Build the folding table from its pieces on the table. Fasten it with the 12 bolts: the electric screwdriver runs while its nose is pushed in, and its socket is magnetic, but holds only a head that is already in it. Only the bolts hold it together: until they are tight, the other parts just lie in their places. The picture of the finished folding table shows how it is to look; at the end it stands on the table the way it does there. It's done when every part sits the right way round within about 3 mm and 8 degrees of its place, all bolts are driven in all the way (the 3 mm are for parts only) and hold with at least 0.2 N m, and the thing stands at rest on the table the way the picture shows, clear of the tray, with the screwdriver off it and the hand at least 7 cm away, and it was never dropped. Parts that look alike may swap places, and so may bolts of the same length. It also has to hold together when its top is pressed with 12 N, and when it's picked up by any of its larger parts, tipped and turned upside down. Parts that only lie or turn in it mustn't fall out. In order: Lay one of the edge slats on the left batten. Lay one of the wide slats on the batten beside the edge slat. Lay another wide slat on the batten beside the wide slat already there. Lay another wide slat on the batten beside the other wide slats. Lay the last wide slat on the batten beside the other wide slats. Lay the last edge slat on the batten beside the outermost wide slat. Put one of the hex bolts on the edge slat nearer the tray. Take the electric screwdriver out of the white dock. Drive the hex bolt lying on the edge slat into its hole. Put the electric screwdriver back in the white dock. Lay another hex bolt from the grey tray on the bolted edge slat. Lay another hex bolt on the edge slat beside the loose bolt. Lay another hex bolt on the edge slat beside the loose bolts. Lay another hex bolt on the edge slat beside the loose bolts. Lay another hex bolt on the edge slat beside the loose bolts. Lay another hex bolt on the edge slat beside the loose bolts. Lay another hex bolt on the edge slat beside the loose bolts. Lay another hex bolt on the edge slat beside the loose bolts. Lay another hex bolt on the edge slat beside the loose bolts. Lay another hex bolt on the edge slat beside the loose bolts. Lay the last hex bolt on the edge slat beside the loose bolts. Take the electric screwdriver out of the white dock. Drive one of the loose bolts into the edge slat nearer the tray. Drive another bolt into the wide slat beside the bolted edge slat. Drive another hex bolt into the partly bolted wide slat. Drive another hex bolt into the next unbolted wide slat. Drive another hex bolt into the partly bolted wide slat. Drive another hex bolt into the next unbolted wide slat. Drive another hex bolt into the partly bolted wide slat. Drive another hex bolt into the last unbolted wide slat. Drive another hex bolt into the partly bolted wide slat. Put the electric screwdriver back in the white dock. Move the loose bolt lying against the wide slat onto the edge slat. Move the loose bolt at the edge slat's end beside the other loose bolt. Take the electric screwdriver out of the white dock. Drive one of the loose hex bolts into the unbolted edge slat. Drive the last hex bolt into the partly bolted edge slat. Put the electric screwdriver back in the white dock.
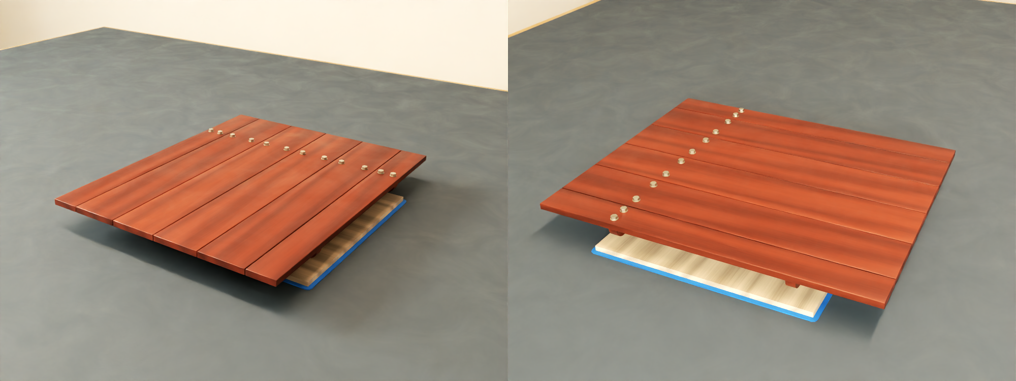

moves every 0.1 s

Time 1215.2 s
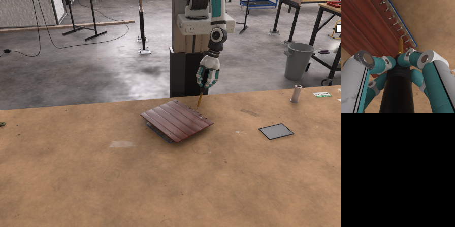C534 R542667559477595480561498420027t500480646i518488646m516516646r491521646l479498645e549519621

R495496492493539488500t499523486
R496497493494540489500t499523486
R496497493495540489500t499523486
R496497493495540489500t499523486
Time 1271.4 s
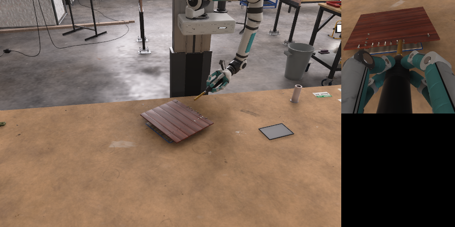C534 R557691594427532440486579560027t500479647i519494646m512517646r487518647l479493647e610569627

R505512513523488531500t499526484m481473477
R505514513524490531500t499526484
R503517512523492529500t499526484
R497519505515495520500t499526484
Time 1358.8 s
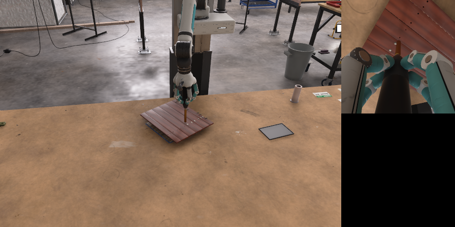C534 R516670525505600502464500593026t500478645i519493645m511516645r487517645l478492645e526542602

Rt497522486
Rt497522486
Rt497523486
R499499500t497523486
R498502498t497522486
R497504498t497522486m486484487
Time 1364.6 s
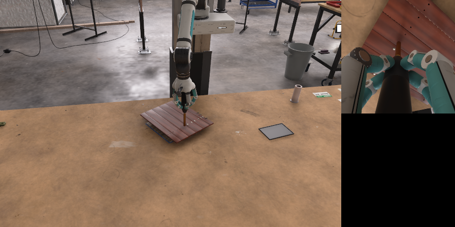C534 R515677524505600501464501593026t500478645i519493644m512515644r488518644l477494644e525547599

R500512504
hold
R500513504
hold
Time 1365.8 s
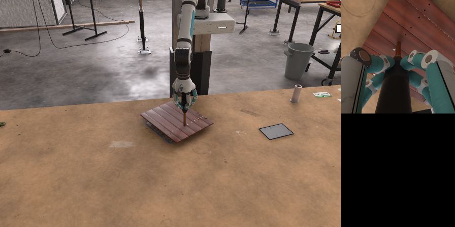C534 R515677524505600500464501593026t500478645i519493644m512515644r488518644l477494644e525548599

hold
hold
hold
hold
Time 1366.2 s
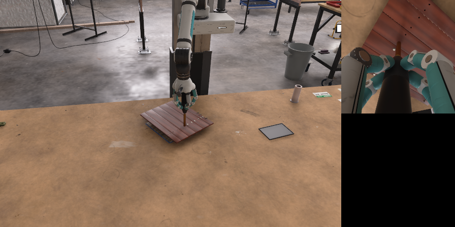C534 R515677524505600501464501593026t500478645i519493644m512515644r488518644l477494644e525548599

hold
hold
hold
hold
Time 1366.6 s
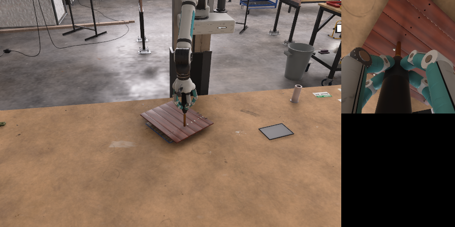C534 R515677524505600501464501593026t500478645i519493644m512515644r488518644l477494644e525548599

hold
hold
hold
Rl530504481
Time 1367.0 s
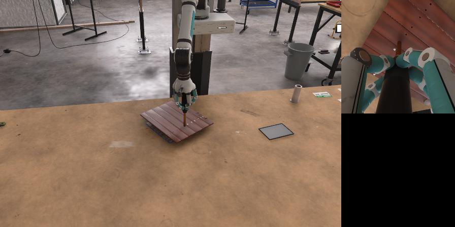C534 R515677524505600501463501593026t500478645i516486643m518509643r497521643l477502643e525548599

hold
Rr508472482l530498482
Rr509473482l530500482
hold
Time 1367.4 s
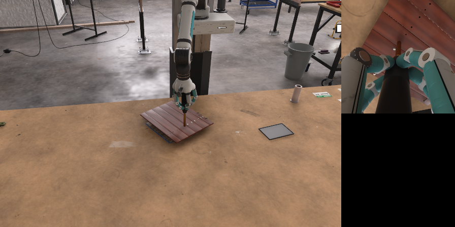C534 R515677524505600501464501593026t500478645i516487643m517510644r495520643l477500644e525548599

hold
Rm478482481
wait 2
R500514504t500513493i484509490m487488490r507484490l519502490
Rt500502499i497502499m497498499r501497499l504500499
Rt500499500i501500500m500501500r500500501l500499500
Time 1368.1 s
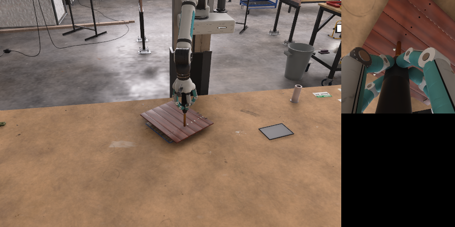C534 R515677524505600501464501593028t500477645i517487644m517511644r495522644l476500644e525548599

Rr499500500
Rt500499500i501500500m500501500l500499500
Rr500500499
Rt500497500i503499500m502503500r498502500l498499500
Rt500497500i504499500r498502500
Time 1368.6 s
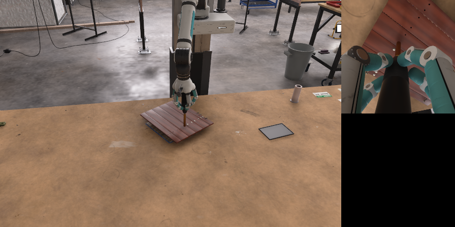C534 R515678524505600501464501593033t500474645i520486644m519513644r493523644l473499645e525548599

Ri503500500l498499500
Rt500500499i501500500
R500512504t500499500i503501501m500504501r497501501l500497500
R500508504t500498501i505503502m499507502r494501502l500495501
R500504504t500497502i506503502m499508502r492501502l499494502
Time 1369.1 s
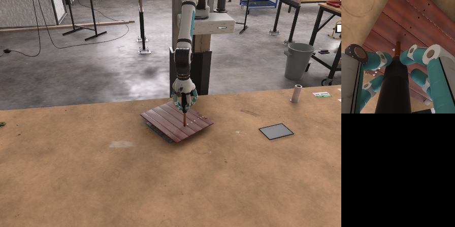C534 R515677524505600501464501593038t500472645i524487645m519518645r489525645l472496645e525548599

R500497504i505503501
R501493503t500501501i501503501m497501501r498497501l501497501
R503494501502500500500t500505500i498503501m497498501r500496501l504500500
R504498500m497497500r501496500l505501500
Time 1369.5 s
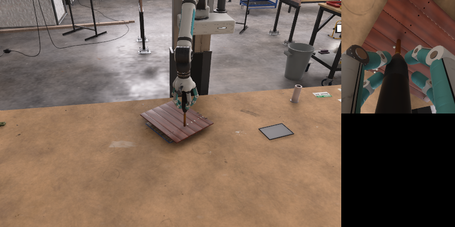C534 R515675524505600502464499593040t500472647i527491646m517522647r484523647l473491646e526546599

R502500499501500500500t500502499i498501499m498498499r501497499l503501499
R500502500t500508497i489503495m493491495r507490495l511503495
R499504501t500511495i485505492m490487492r510487492l515505492
R499505501t500512494i484505492m490486491r510486491l517505491
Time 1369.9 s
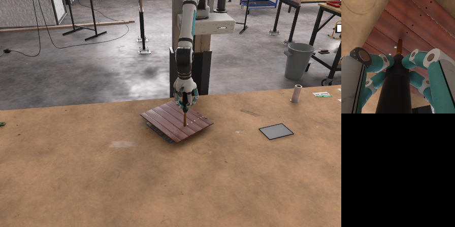C534 R516676524505600503464499593029t500477645i521493644m513517645r487518645l477493645e526547599

Rt500510495i488504494m492489493r509488493l515505492
Rt500509496i489503495m493490494r508489494l514504493
Ri490505495m491492494r505488494l514502494
Rt500508497i494511496m487497496r498485495l515493495
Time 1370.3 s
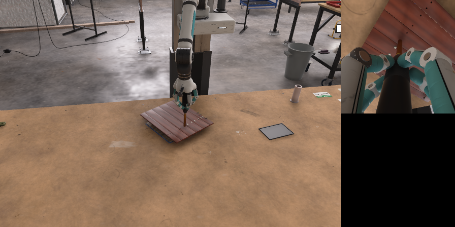C534 R516676524505600503463499593028t500477645i518488644m518512644r494521644l477502644e526548599

Rt500507497i497513497m485501497r494485496l514487496
Rt500512493i492517493m481497493r496479492l521486491
Rt500521488i480515485m479484484r510473483l533497481
Rt500523486i478509485m483481483r516473480l537504476
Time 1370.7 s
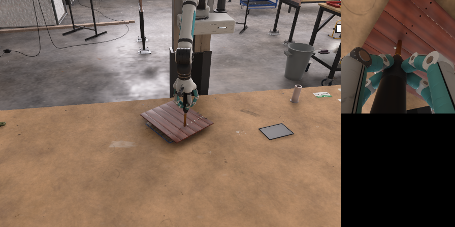C534 R516676523505600503463499593027t500477645i517497642m509516643r484517645l475492646e526548599

R500501502t500523486i480506486m485481484r519474479l537506475
R500499502i480505487l535506477
R500495503
R500490503i480505487r518474479
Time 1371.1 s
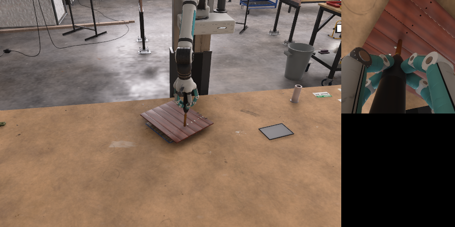C534 R516676524505600503464499593026t500477645i517497643m509515643r485517645l475492646e526547599

R499484502i480504487m485482485
R499479501m485483485l536506477
R500478501t499523486i480504487
R500481500t499523486i480503487
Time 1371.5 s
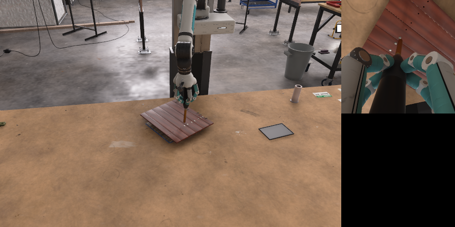C534 R516669524505600503464499593026t500477645i517496643m509515643r485517645l475492646e526543601

R500489501t499523486
Rt499523486i480503488l536506476
Rt499523486m485483486
Rt499523486i480502488m485484486
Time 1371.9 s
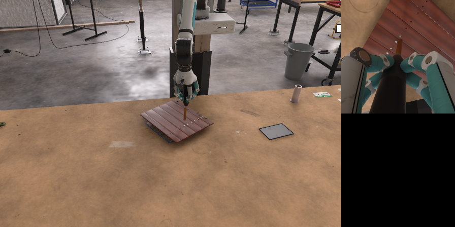C534 R516667524505600503464499593026t500477645i517496643m509515643r485517645l475492646e526541602

Rt499523486
Rt499523486m486484486l536506475
Rt499523486i480502488m486484487
Rt499523486i480501489
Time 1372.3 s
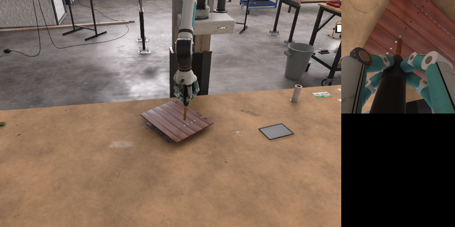C534 R516667524505600503464499593026t500477645i517496643m509515643r486517645l475493646e526541602

Rt499523486m486485487
Rt499523486
Rt499524486l537506475
Rt498524486i481501489m486486488
Rt498524485
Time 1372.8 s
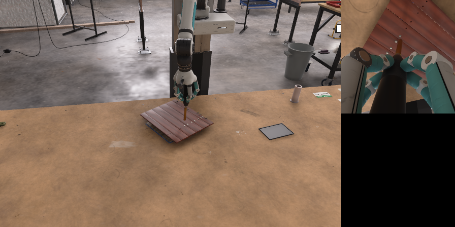C534 R516667524505600503464499593026t500477645i517495643m510515644r486517645l475493646e526541602

Rt498524485
Rt498524485m486487488
Rt498524485i481500489l537505474
Rt498524485m486487489
Rt498524485i481500490
Rt498524485m486488489
Rt498524485
Rt498524485m486488490
Rt498524485i482499490
Rt498524485
Rt498524485m487489490
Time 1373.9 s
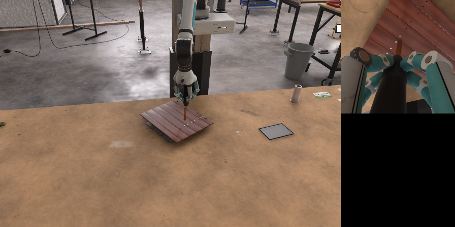C534 R516667524505600503464499593026t500477645i518494643m510515644r486517645l475493646e526542602

Rt498524485l538505474
Rt498524485i482499491
Rt498524485
Rt498524485m486490491l537504474
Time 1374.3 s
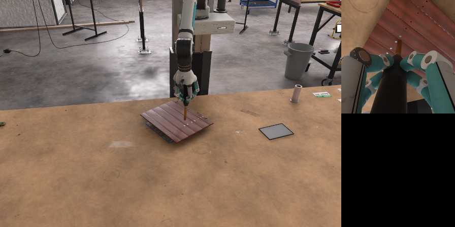C534 R516667524505600503464499593026t500476645i518494644m510514644r487517645l476493646e526542602

Rt498524485
Rt498524485
Rt498525485i482499491
Rt498525484m487491491
Rt498525484
Rt498525484i482498491r515473479
Rt498524485
Rt498525485l537503474
Rt498525484m486492492
Rt498525484
Rt498525484
Rt498525484
Rt498525484
Rt498525484r514473479l538503473
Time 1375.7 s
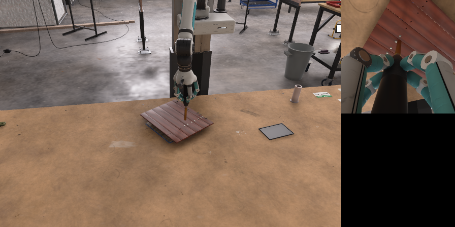C534 R516667524505600503464499593026t500476645i518494644m510515644r487517645l476493645e526542602

Rt498525484i483497491m487493492
Rt498525484
Rt498525484
Rt498525484
Rt498525485m487493493r514473480
Rt498525485
R501498502499497500500t498525484m487494493
R503498504498490501500t498525484
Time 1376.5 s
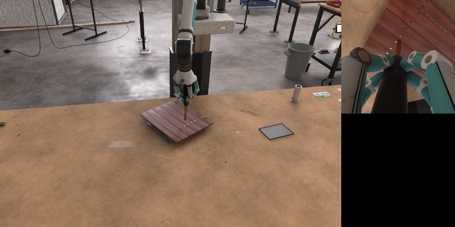C534 R516667524505600503462499593026t500476646i518494644m510515644r487517645l476493645e526541602

R506498508497481503500t498525484i483497492
R509497511496472505500t498525484l538502473
R512497513495465506500t498525485i483496492
R513498515495461507500t498525485
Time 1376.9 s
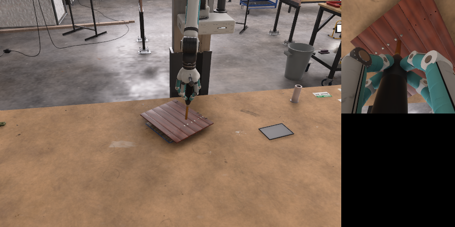C534 R519667528498600498430500572026t500476646i518494644m510515644r486517645l476492645e530536605

R513499516496460508500t498525484
R513499516497461509500t498525484r513473480
R513499515499461510500t498525484m487495494l538503472
R513499515500461511500t498525484
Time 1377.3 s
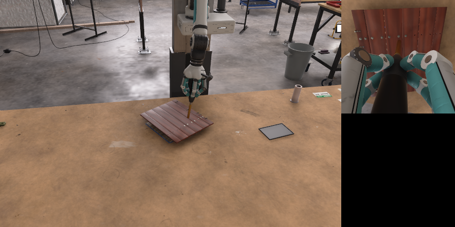C534 R525667534488599489403491521026t500476646i518494644m510515644r486516645l476492645e535529610

R513499515500461512500t498525484
R513499516501462512500t498525484
R513499516502462513500t498525484
R513499515503462514500t498525484m488494493
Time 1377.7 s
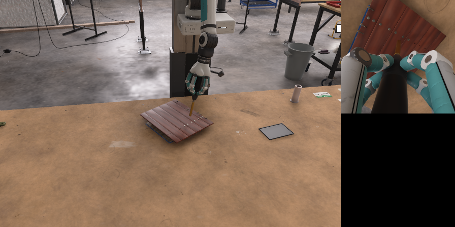C534 R530667540479596481410473465026t500476646i518494644m510515644r486516645l476492645e541525613

R513500515504463515500t498525484m489494494
R513500516505463516500t498525484
R513500516506463517500t498525484
R512501516506464518500t498525484
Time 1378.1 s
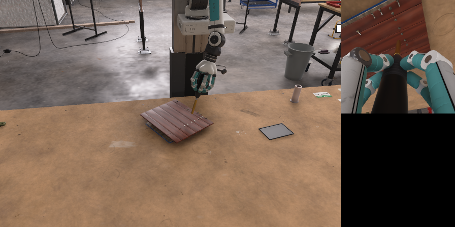C534 R536668546470591473450461423026t500476646i518494644m510515644r486516645l476492645e547523616

R512502515507465519500t498525484
R512503514509465519500t498525484r512473481
R512504514510466520500t498525484
R512504515510467521500t498525484i482497491
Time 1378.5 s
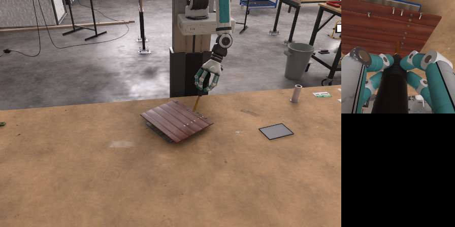C534 R541669552461585465507465407026t500476646i518493644m510515644r486516645l476492645e555524616

R512504515511467521500t498525484m490494494
R512505514512468522500t498525484l538503472
R511506515512469523500t498525484
R512507515513470523500t498525484m490494495
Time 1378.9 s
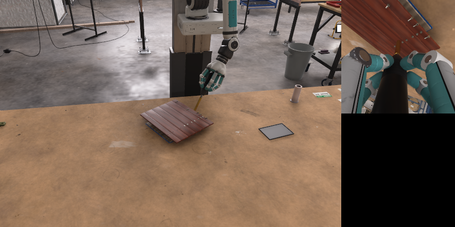C534 R546672558452577458558492419026t500476646i518493644m510515644r486516645l476492645e563527616

R512507515514471524500t498525484
R512508515515472525500t498525484
R511509515516472525500t498525484r511473481
R511509514516473526500t498525484
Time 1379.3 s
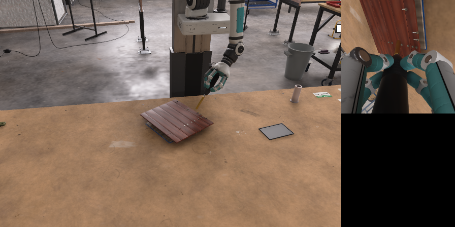C534 R551676564445569452582533453026t500476646i518494644m510515644r486516645l476492645e574534615

R512510514516474526500t498525484
R513510514517475527500t498525484
R512511514518477528500t498525484
R511511514519478528500t498525484
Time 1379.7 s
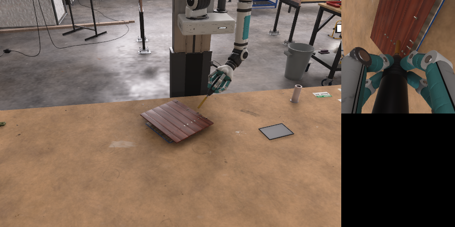C534 R556680569438558446570571496026t500476646i518494644m510515644r486516645l476492645e585543615

R512512514519478528500t498525485m491494495
R512512514519479529500t498525485
R513512514520481530500t498525484
R512512514521482530500t498525484
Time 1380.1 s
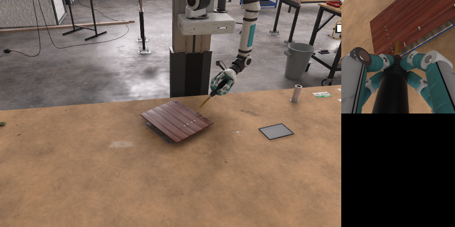C534 R561685574433546442530588536026t500476646i518494644m510515644r486516645l476492645e597555618

R512512514521483530500t498525484r511473482
R512513513521484530500t498525485
R512513513522485531500t498525485
R512513513523486531500t498525485
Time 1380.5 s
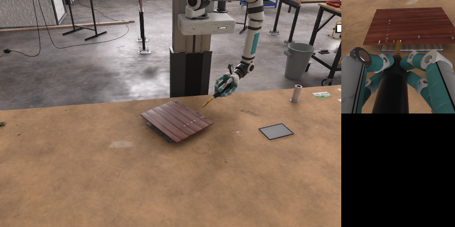C534 R567691580429534438480574564026t500476646i518494644m510515644r486516645l476492645e606568623

R511513513523488531500t498525485
R511515512522489531500t498525485
R506518507517492525500t498525485
R497521499509496513500t498525484m492494495
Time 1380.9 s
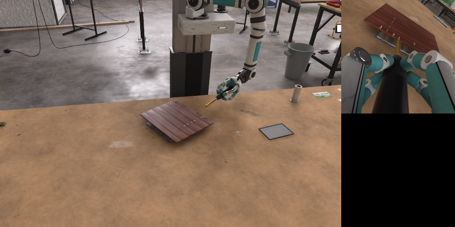C534 R571697584427522435444535575026t500476646i518494644m510515644r486516645l476492645e612582628

R490518493503499504500t498525484
R488509492t498525484i481497490r511474482
R491502495t498525484
Rt498525484
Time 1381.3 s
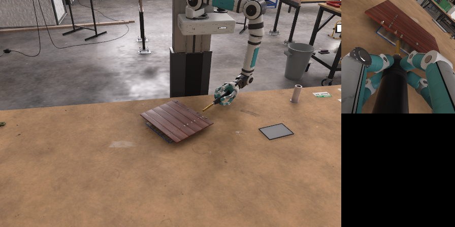C534 R567703581427521436442531576026t500476645i518493644m510515644r486516645l476492645e610588624

Rt498525484
Rt498525484
Rt498525484
Rt498525484
Rt498525484
Rt498525484
Rt498525484
Rt498525484m493493495
Rt498525484l538504471
Rt498525484
Rt498525484
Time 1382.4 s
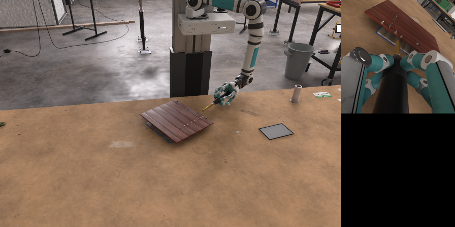C534 R567703581427521435442531576026t500476645i518493644m510515644r486516645l476492645e610588624

Rt498525484
Rt498525484
Rt498525484
Rt498525484
Rt498525484
Rt498525484
Rt498525484
Rt498525484
Rt498525484
Rt498525484
Rt498525484
Rt498525484
Rt498525484
Rt498525484
Rt498525484
Rt498525484
Rt498525484
Rt498525484
Rt498525484
Rt498525484
Rt498525484
Rt498525484i480497489r510474483
Rt498525484m493493495
Rt498525484
Rt498525484
Rt498525484
Rt498525484
Rt498525484
Rt498525484
Rt498525484
Rt498525484
Rt498525484
Rt498525484
Rt498525484
Rt498525484
Rt498525484
Rt498525484
Rt498525484m494493495
Rt498525484
Rt498525484
Rt498525484r510475483
Rt498525484m494494496
Rt498525484
Rt498525484
Rt498525484
Rt498525484
Rt498525484
Rt498525484
Rt498525484i480498489
Rt498525484
Rt498525484
Rt498525484
Rt498525484
Rt498525484
Rt498525484
Rt498525484
Rt498525484
Rt498525484
Rt498525484
Rt498525484
Rt498525484
Rt498525484
Rt498525484
Rt498525484
Rt498525484
Rt498525484
Rt498525484
Rt498525484
Rt498525484
Rt498525484
Rt498525484
Rt498525484
Rt498525484
R499498500t498525484
R498498499499501502500t498525484
R496498498498501503500t498525484
